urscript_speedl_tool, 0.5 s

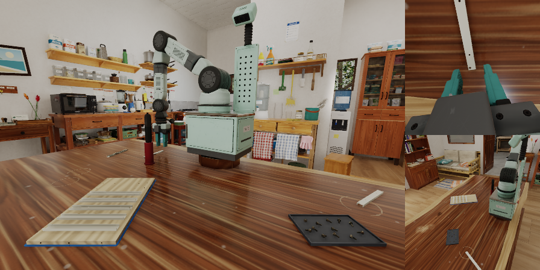R -236 226 1039, 0 100 0, -91 0 41, 38. Camera 270, 0 16 99, 100 -1 0

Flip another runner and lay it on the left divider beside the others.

speedl(in_tool([-0.015, -0.005, 0.016, 0.00, 0.00, 0.03]), a=5)
rq_move(151)
